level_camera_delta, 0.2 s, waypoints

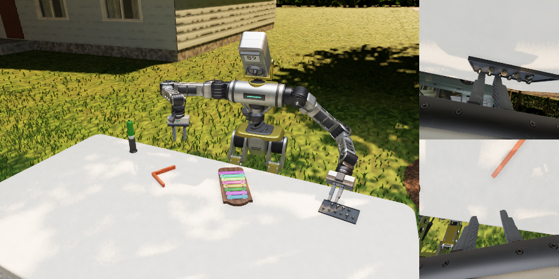R -169 681 1458, 0 100 -1, -100 0 7, 40. L 511 804 1070, -49 57 -66, 80 1 -60, 16. Base. Camera 835, -1 43 90, 100 2 0

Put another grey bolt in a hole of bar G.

L500508500499501500500
